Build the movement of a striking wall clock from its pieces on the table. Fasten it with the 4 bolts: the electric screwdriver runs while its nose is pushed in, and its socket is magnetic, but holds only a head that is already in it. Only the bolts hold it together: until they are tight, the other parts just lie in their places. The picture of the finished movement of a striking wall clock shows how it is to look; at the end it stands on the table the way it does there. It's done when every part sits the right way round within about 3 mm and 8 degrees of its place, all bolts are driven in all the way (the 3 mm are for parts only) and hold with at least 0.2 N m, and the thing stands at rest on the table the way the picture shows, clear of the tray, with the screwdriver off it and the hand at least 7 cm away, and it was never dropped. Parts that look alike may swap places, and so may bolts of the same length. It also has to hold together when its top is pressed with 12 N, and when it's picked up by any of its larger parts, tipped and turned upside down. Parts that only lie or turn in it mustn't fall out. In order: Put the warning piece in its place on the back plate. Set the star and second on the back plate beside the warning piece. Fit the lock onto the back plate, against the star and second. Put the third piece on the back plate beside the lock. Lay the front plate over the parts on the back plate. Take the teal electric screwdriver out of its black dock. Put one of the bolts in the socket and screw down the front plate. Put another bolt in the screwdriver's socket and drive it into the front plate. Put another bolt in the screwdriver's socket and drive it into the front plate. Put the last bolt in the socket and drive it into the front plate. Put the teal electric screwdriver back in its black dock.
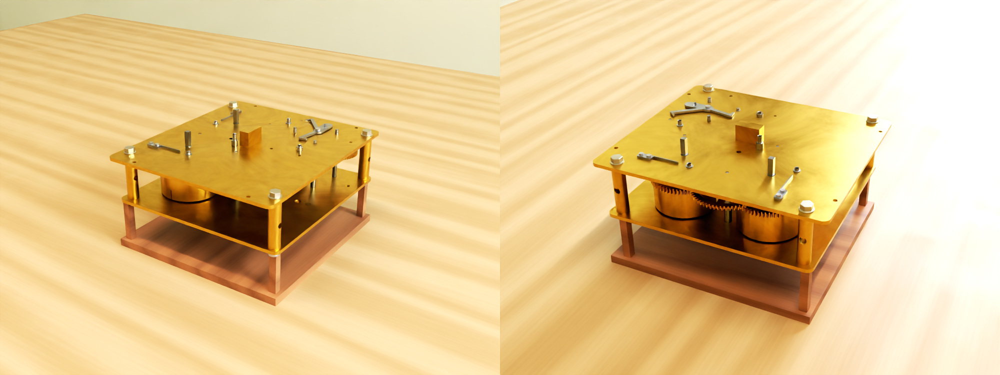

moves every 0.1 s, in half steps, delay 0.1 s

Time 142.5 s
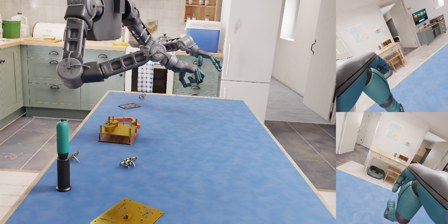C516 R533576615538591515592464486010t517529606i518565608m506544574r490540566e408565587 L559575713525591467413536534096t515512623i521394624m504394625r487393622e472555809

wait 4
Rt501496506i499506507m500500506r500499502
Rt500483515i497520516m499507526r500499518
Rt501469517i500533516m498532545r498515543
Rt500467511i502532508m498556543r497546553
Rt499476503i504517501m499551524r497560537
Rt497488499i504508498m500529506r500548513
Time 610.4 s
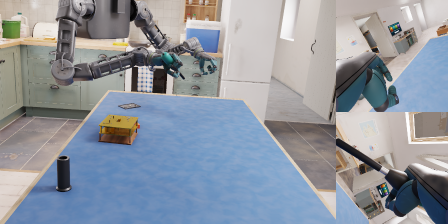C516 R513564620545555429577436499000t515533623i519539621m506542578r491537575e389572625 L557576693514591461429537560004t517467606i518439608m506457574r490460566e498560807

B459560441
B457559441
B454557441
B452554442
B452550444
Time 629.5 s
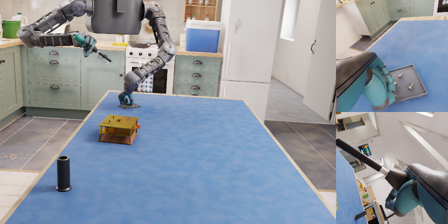C516 R405555667505554416567436462000t515533623i519540621m506541578r491537575e302547751 L449640747522596519576495435000t518461605i519447607m506457567r490460560e501560786

L502478499r500499498
L501482498m500499498r500499498
L498490499
Lm500499499r500499499
L500500500
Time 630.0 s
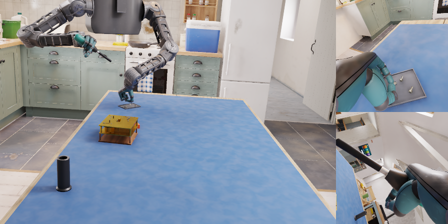C516 R405555667505554416567436462000t515533623i519540621m506541578r491537575e302547751 L449635747522596519576495435000t518461606i519448608m506456564r490458557e504559785

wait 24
L500498500
L500488500
Ri506474481 L501476498500498500500
L504460495500492500500t500497499
L504450493502484499500
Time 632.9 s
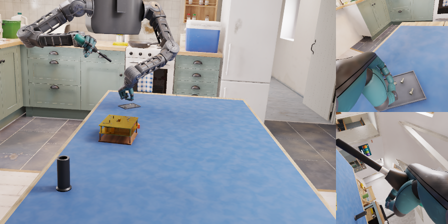C516 R405555667505554416567436462000t515533623i519539621m506541578r491537575e302547751 L449632747522596519577495436000t518461606i519448608m506456564r490457557e505558785

Ri507473480 L505444489503478497500
L505446485505472497500
L505450483505466497500
L506456485507462496500
L508462486507462496500
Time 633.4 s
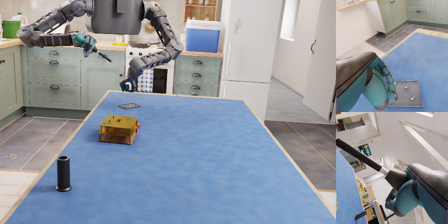C516 R405555667505554416567436462000t515533623i519540621m506541578r491537575e302547751 L450618744519594527590495456000t518461606i519448608m506456564r490457557e511556787

L508466486507464496500e522490509
L511470484509464498500i501504497
L514470481509464498500
L514474481509462498500
L514474481509464497500i500504497
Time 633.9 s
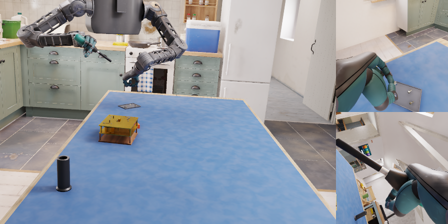C516 R405555667505554416567436462000t515533623i519540621m506541578r491537575e302547751 L453609740510591540599494488000t518461606i520448608m506456564r490457557e517554790

L516478482511464497500
L516480482511464499500
L519484485511464499500
L519484485511464499500
L520486483513464500500
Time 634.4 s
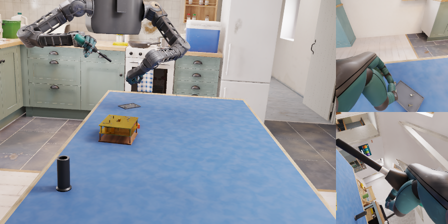C516 R405555667505554416567436462000t515533623i519540621m506541578r491537575e302547751 L456604736497587550598492521000t518461606i519448608m506456564r490457557e521553793

L520488481512464502500
L522490482512464502500
L526492483513464500500
L526492483512464502500e518494516
L527492481514464502500
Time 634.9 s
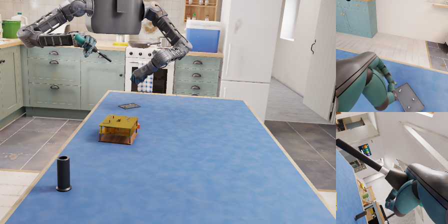C516 R405555667505554416567436462000t515533623i519540621m506541578r491537575e302547751 L462600731479581555586488550000t518461606i519448608m506456564r490457557e525553798

L529494481514466502500
L530496482514466502500
L530498482513464504500
L532500482513464504500
L534504485513466504500
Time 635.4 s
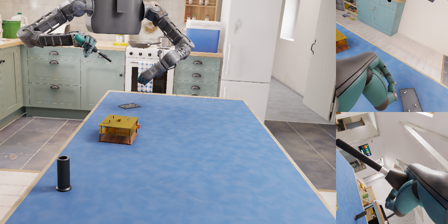C516 R405555667505554416567436462000t515532623i519539621m506541578r491537575e302547751 L469599727458572555566482573000t518461606i519448608m506456564r490457557e528552802

L536504484513466504500
L538506484515466505500
L538508484515466506500
L540510485515464506500
L542510485515464506500
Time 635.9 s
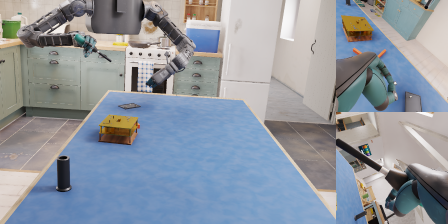C516 R405555667505554416567436462000t515532623i519539621m506541578r491537575e302547751 L478600722439563548541474587000t518461606i519448608m506456564r490457557e531553807

L544512486513466506500
L545514488513466506500
L547516489514466508500e511498520
Ri506474481 L550520488514466508500
L553526489514466508500
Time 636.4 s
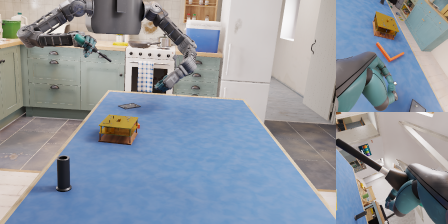C516 R405555667505554416567436462000t515532623i519539621m506541578r491537575e302547751 L489603718422553534515464592000t518461606i519448608m506456564r490457557e533553813

L551528490514466510500
Ri507473480 L544528492512470510500
L537524494508476507500
L526520497507482504500
L515514498504488501500
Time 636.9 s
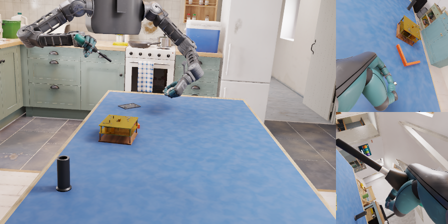C516 R405555667505554416567436462000t515532623i519540621m506541578r491537575e302547751 L501610716411543516493454588000t518461606i519448608m506456564r490457557e533555817

L507506498502494501500
hold
Li501505497
hold
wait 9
R502502499504500499500
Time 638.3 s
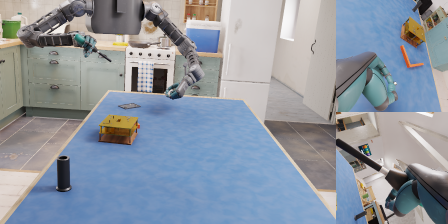C516 R405555667505554416567436462000t515532623i519540621m506541578r491537575e302547751 L502611715411543514491453588000t518461606i519448608m506456564r490457557e533555817

R510508495506502500500
R522518490513508500500 Lt500498500
R536528486520512497500
R554540487524514497500
R569550491525514499500 Lt500497499
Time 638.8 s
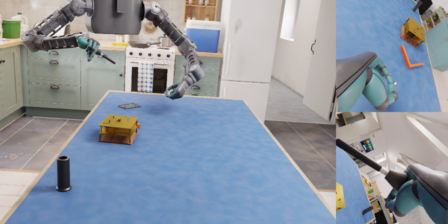C516 R411560665501563422563439452000t515532623i519539621m506541578r491537575e308553748 L502611715411543514491453588000t518462606i519448608m506456564r490457557e533555817

R584552500525512499500
R590550506523510501500e606556479
R592544513518506501500
R593538517512502502500
R591536525506498500500
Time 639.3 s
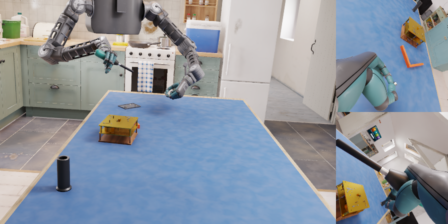C516 R435575667494576436558451436000t515532623i519539621m506541578r491537575e340571742 L502611715411543514491453588000t518461606i519448608m506456564r490457557e533555817

R590538533500494500500
R586536540494492500500e559520511
R582534541487490500500
R572530540479488500500
R561526539473486500500i506474481
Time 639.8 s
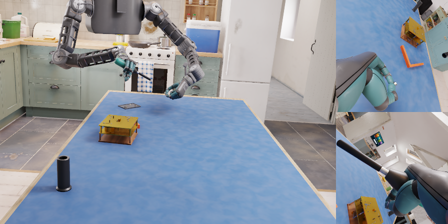C516 R458585677498570429563446445000t516532623i519539621m506542577r490538574e355576746 L502611715411543514491453588000t518461606i519448608m506456564r490457557e533555817

R550522536473486500500
R541520529477488499500
R533518522484492499500
R528518517490496499500
R527518514496498499500
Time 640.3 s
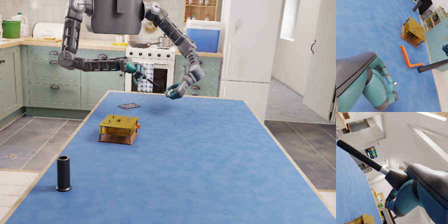C516 R468590683505555417567436461000t516532623i519540621m506542577r490538574e359578750 L502611715411543514491453588000t518461606i519448608m506456564r490457557e533555817

R528518512i507473480
R528518512
R523516513e519500499
R516510509
R511506505
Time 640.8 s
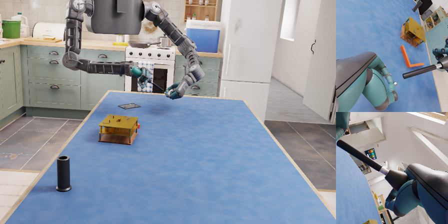C516 R474594687505555417567436462000t516532623i519539621m506542577r490538574e364579751 L502611716411543514491453588000t518461606i519448608m506456564r490457557e533555817

hold
hold
hold
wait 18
Lt499497499
hold
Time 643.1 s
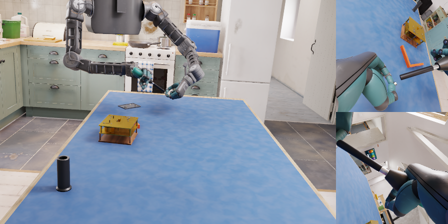C516 R475595687505555417567436462000t516532623i519539621m506542577r490538574e366579751 L502611715411543514491453588000t518461606i519448608m506456564r490457557e533555817

hold
hold
hold
hold
hold
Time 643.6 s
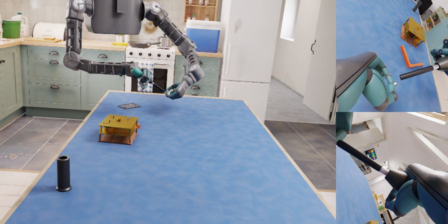C516 R475595687505555417567436462000t516532623i519539621m506542577r490538574e366579751 L502611715411543514491453588000t517461606i519448608m506456564r490457557e533555817

hold
L501498496500502500500
L500496494499504502500t500497499
L499492489499506502500
L500490487501506502500
L500490487
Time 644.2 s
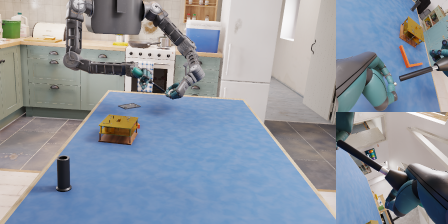C516 R475595687505555417567436462000t516532623i519539621m506542577r490538574e366579751 L502610714411542516494453588000t517461606i519448608m506456564r490457557e532555815

Ri506474481 L500492492500504500500
L497494495
hold
Ri507473480 L499500498
Rt513537481 L499498498
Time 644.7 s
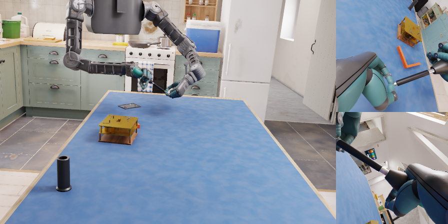C516 R475595687505555417567436462000t516532623i519540621m506542577r490538574e366579751 L501608713411542519496453588000t517461606i519448608m506456564r490457557e532554812

hold
Lt501497499
L500500500
hold
hold
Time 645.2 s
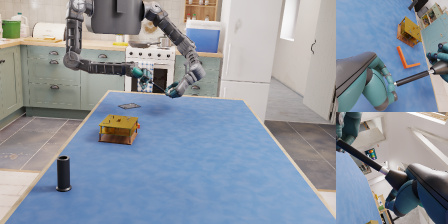C516 R475595687505555417567436462000t516532623i519539621m506542577r490538574e366579751 L501608712411542519496453588000t517461606i519448608m506456564r490457557e532554812

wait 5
R502498501500500500500 L499500498
L497502497
L496500499
L498500501
L499498504
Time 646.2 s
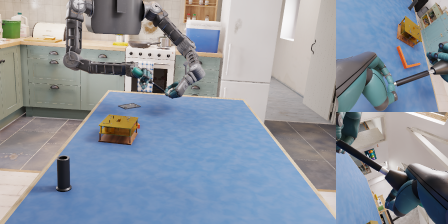C516 R475595687506555416567436462000t516532623i519539621m506542577r490538574e366579751 L501608712411542519496453588000t517461606i519448608m506456564r490457557e531554811

hold
hold
L499500498
L497502495
hold
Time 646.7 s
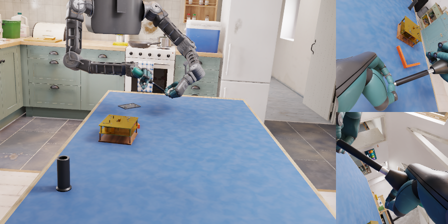C516 R476595687506555417567436462000t516532623i519539621m506542577r490538574e366579751 L501608713411542519496453588000t517461606i519448608m506456564r490457557e532554812

hold
L501502502
R500498500 L501500504
hold
L500502500
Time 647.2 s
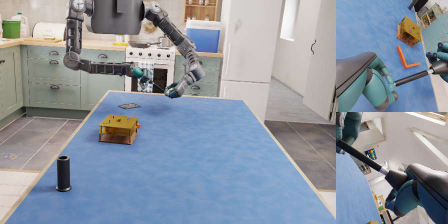C516 R476595687506554416567436463000t516532623i519539621m506542577r490538574e366579751 L500608713411542519496453588000t518461606i519448608m506456564r490457557e532554812

hold
L501500498
L502498499492494498500
Ri506474481 L502498501481484492500
L501500504474480488500
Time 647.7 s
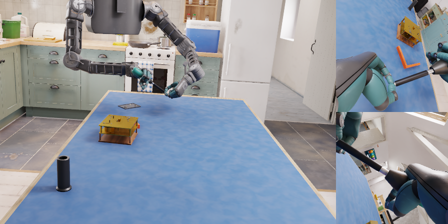C516 R475595687505554416567436463000t516532623i519539621m506542577r490538574e366579751 L500608712411543516495455589000t518461606i519448608m506456564r490457557e532555813

L501500504472478488500e509506561
R500498500 L500498500470478487500
Ri507473480 L500498500470480487500
L499498502472480490500
L499498502472478490500
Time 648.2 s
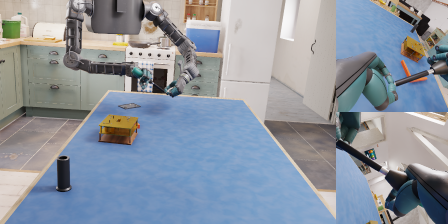C516 R475595687505554416567436463000t516532623i519540621m506542577r490538574e366578751 L501609712416553488474480594000t518462607i519448608m506456564r490457557e533557828

L499500502472478488500t499497499
L499500504472480488500
L499500502470480489500
L498500501470478489500
L496500501472478490500
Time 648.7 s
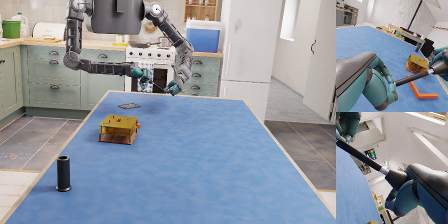C516 R476595687505555416567436462000t516532623i519539621m506542577r490538574e366578751 L501608711427555459455507589000t517462607i519448608m506456564r490457557e530561839

L496498501472480488500
L494498500472480488500
L496500501472480488500
L498502501472478490500
L499502502470478489500
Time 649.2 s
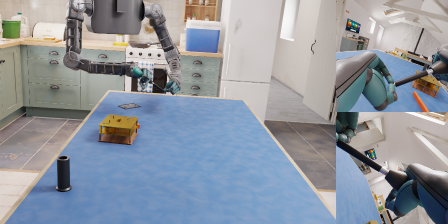C516 R475595687506555416567436462000t516532623i519539621m506542577r490538574e366578751 L501608711445548431441537572000t517462607i519448608m506456564r490457557e495579848

L499502502470478487500
L498502499472478488500t501497499e357510453
L498502499480484490500
Lt501497498
hold
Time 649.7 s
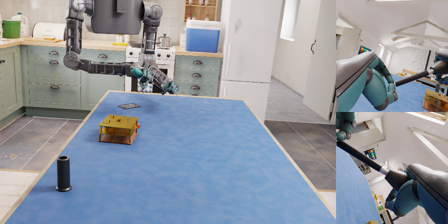C516 R475595687505554416567436462000t516532623i519539621m506542577r490538574e366578751 L502608710462535414435556551000t517462607i519448608m506456564r490457557e465582839

hold
Lt500497499i501504497
hold
L501498498e507502504
Lt500498499i501503497e511502505
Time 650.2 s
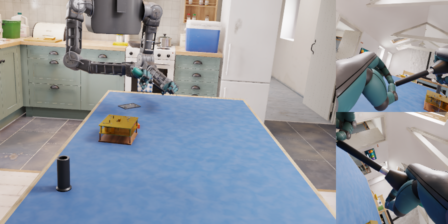C516 R475595687505554416567436462000t516532623i519539621m506542577r490538574e366578751 L502608710462535414435556551000t518462606i519448607m506456564r490457557e465582839

L498498499m500500501r500500501
hold
L502500501i500503498e506500502
L506502502m500500501e513500504
L508504502r500501501e515500505
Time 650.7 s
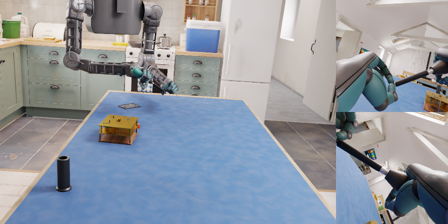C516 R475595687506555416567436462000t516532623i519539621m506542577r490538574e366578751 L502608710462535414435556551000t517462606i520448607m506456565r490457557e467583840

L508506502e515502505
L510506503m500500501e513502504
L512506503t500497498i500501500e514500502
L511508505
L509510505i500501500
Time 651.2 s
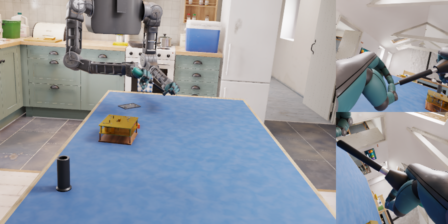C516 R475595687505555416567436462000t516532623i519539621m506542577r490538574e366579751 L504609711462535414435556551000t517461606i519449606m506456566r490458558e470583842

L506508502
Ri506474481
hold
hold
Rt512537481i506473480
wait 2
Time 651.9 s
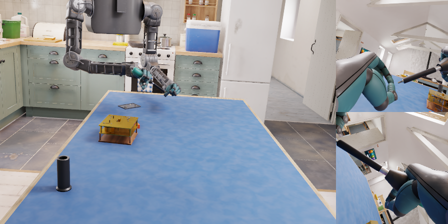C516 R475595687506555416567436462000t515532623i519539621m506542577r490538574e366578751 L505610712462535414435556551000t517461606i519449606m506456566r490458558e471583841

hold
hold
hold
hold
hold
hold
Rt513537481
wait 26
B501499500
B510495500
B522489500
